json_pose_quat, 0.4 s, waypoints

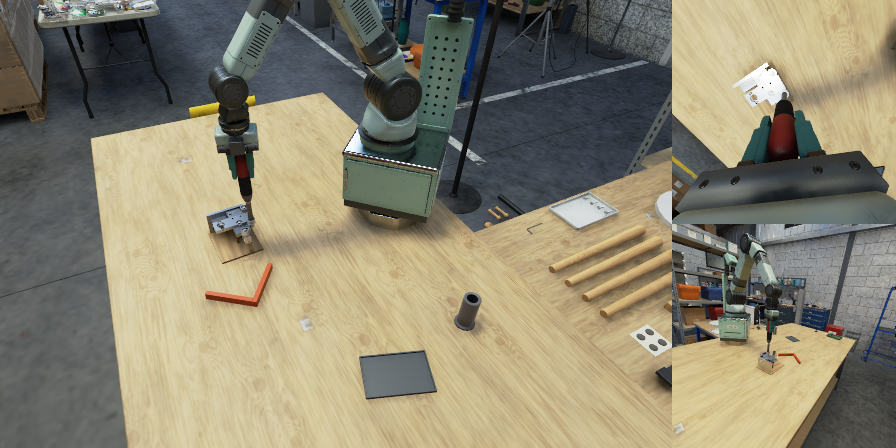R 264 -334 233, -2 0 -100, -46 89 1, 31. Camera 1030 166 841, -71 -24 -66, -32 95 1
{"arm": {"position": [0.264, -0.334, 0.233], "rotation": [0.011, 0.238, -0.971, -0.001], "gripper": 0.031}}

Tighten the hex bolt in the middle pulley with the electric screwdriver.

{"arm": {"position": [0.263, -0.334, 0.228], "rotation": [0.011, 0.237, -0.971, 0.001], "gripper": 0.000}}
